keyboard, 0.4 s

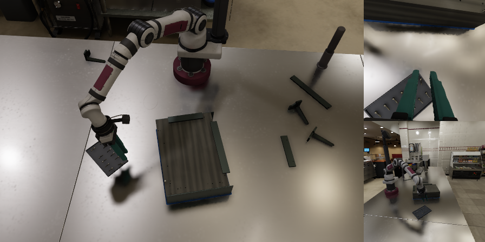R -212 1038 524, 32 93 -19, 4 -22 -98, 21. Camera 1108, 0 84 54, 100 0 0

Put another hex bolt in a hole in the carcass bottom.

> a48 f8 w25 i1 q10 j13
